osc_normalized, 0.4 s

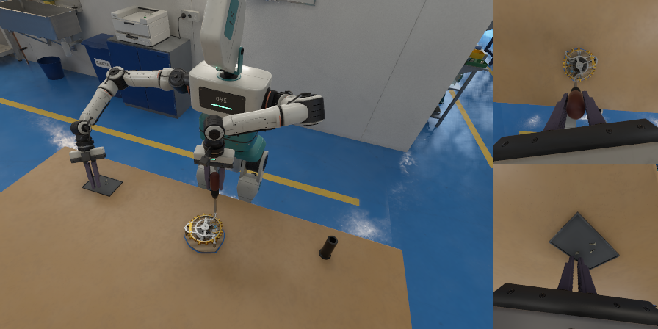R 480 -471 32, 40 31 -87, -61 79 0, 10. L 443 98 233, 0 0 -100, 22 -98 0, 35. Base. Camera 1040 366 954, -71 -18 -68, -32 95 7

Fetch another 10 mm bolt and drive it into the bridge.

[0.000, 0.000, 0.000, 0.000, 0.000, 0.000, 0.84, -0.002, 0.001, -0.021, 0.000, 0.000, 0.000, 0.61, 0.000, 0.000, 0.000]
